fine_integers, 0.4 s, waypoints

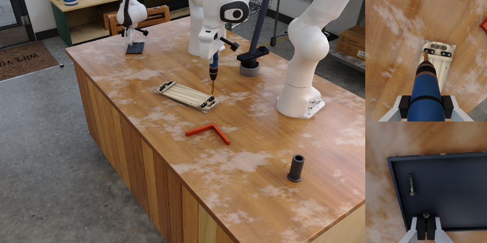R 356 -660 16, 1 -1 -100, 60 80 0, 2. L 325 109 225, -2 3 -100, 87 50 0, 36. Camera 1172 1180 917, -43 -67 -60, -84 55 -2
35603,-65998,1586,9929,29655,-136,183,32539,10918,22531,-15591,-26937,-304,3619

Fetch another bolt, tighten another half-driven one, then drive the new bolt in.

35595,-65998,1580,9934,29646,-131,0,32439,11119,22327,-15584,-26941,-304,0
